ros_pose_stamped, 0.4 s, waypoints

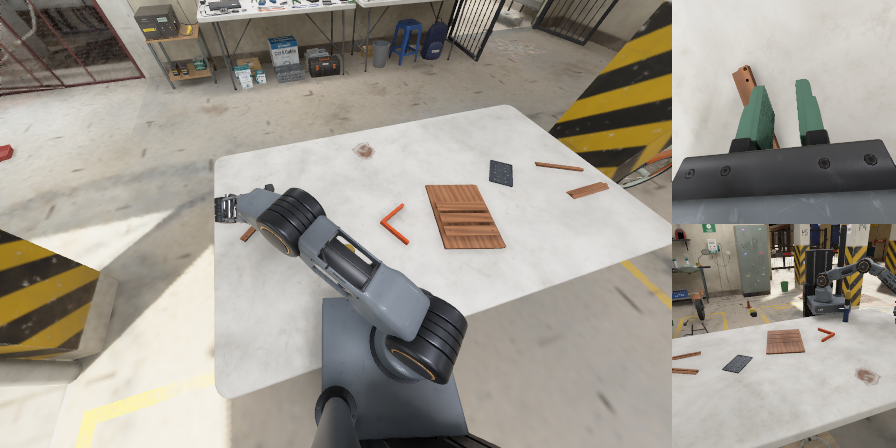R 509 387 75, 53 -41 -74, -69 -72 -9, 24. Base. Camera 10 164 733, 55 -2 -83, -3 -100 0
pose: {position: {x: 0.5089, y: 0.3870, z: 0.0752}, orientation: {x: 0.859, y: -0.364, z: 0.347, w: 0.094}}
gripper: {position: 0.0237}
base: {forward: 0.0000, left: 0.0000, turn_left: 0.000}

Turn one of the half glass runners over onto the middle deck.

pose: {position: {x: 0.5155, y: 0.4387, z: 0.0501}, orientation: {x: 0.889, y: -0.254, z: 0.367, w: 0.102}}
